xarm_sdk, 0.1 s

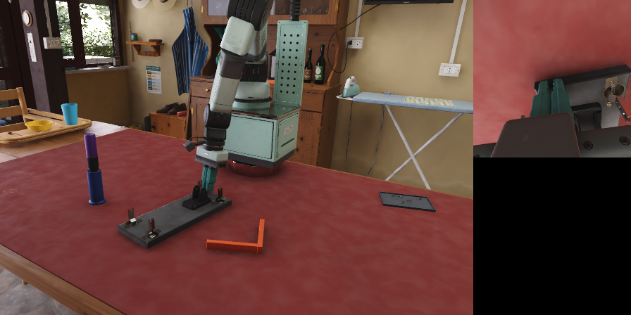R 301 -7 791, 17 -4 -98, 19 98 0, 6. Camera 1125 572 1240, -82 -47 -33, -51 86 2
arm.set_servo_cartesian([301.1, -7.3, 791.5, -179.8, 10.2, 169.3])
arm.set_gripper_position(54)

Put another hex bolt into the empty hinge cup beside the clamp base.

arm.set_gripper_position(190)
